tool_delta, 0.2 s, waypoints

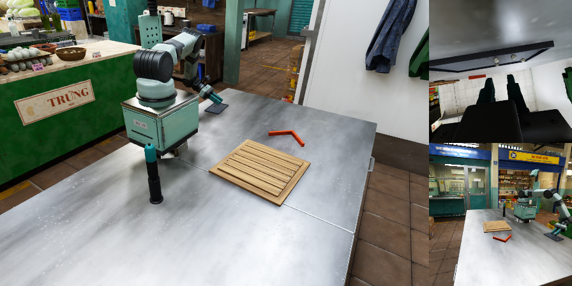R 44 603 1441, 82 47 -33, 37 0 93, 25. Camera 649, 1 53 85, 100 -2 0

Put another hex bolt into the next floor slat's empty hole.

R513499508500500500487
